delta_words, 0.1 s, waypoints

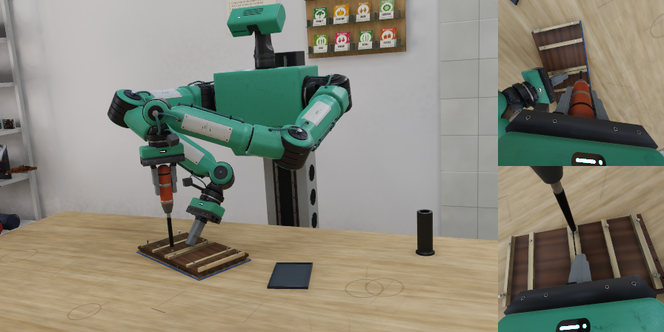R -201 488 1437, -47 79 -39, -65 -1 76, 0. L -248 321 1390, 0 100 1, -94 0 -34, 34. Base. Camera 528, -1 19 98, 100 8 0

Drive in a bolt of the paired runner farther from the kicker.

R down 1 tipnear 1 L left 1 down 13 tipaway 0 close 34 B500501500
